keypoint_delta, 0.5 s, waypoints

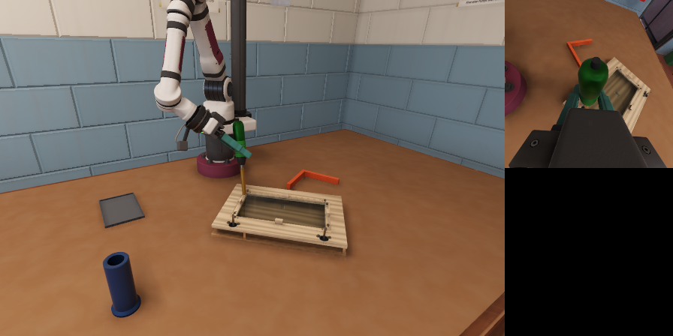R -20 276 726, 74 65 19, 41 -22 -88, 31. Camera 426, 1 40 91, 100 -2 0

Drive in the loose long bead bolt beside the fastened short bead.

R491507521519490457493500513
